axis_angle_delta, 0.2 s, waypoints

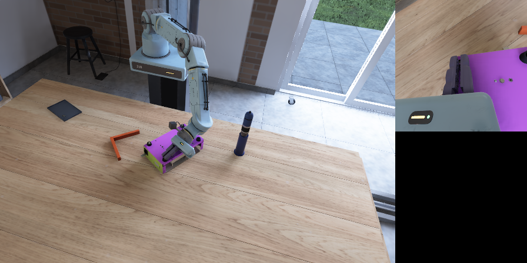R 729 309 89, 82 -48 -32, -50 -86 0, 4. Base. Camera 1326 542 825, -71 -14 -69, -26 96 7

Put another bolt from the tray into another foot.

position: 0.0 -0.1 -0.2; rotation: 0.12 0.98 -0.17 0.6; gripper: 0.0
base: 0.0 0.1 0.0
